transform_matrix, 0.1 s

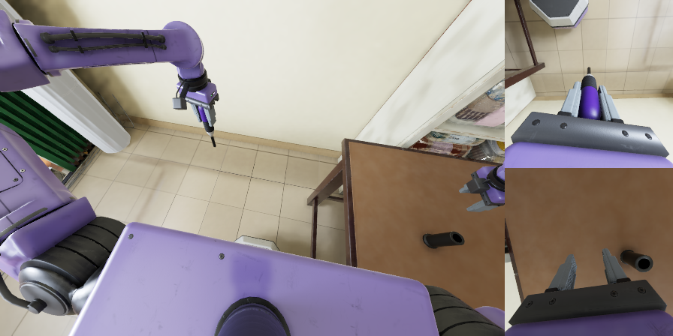R 405 -618 137, 0 -34 -94, -100 -1 0, 50. L 481 231 239, 0 0 -100, 23 97 0, 31. Base. Camera 117 12 645, 47 9 -88, 19 -98 0
right matrix: 0.010 -1.000 0.001 0.405 -0.940 -0.009 -0.342 -0.618 0.342 0.003 -0.940 0.137; gripper: 0.050
left matrix: -0.972 0.234 -0.004 0.481 0.234 0.972 0.003 0.231 0.005 0.002 -1.000 0.239; gripper: 0.031
base: 0.000 0.000 0.000

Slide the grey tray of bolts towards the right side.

right matrix: 0.009 -1.000 0.003 0.404 -0.940 -0.009 -0.342 -0.618 0.342 0.001 -0.940 0.138
left matrix: -0.972 0.234 -0.002 0.479 0.234 0.972 0.003 0.231 0.003 0.003 -1.000 0.241; gripper: 0.021
base: -0.015 0.000 0.000
